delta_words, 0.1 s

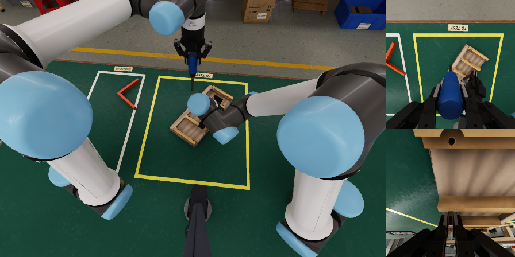R 115 803 523, 35 82 45, -79 1 61, 8. L -2 569 599, -1 100 0, 99 1 -10, 35. Camera 845, 0 88 47, 100 0 0

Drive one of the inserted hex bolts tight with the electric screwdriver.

R right 1 down 4 away 1 tipaway 0 open 1 L right 51 down 5 away 2 tipaway 0 close 15
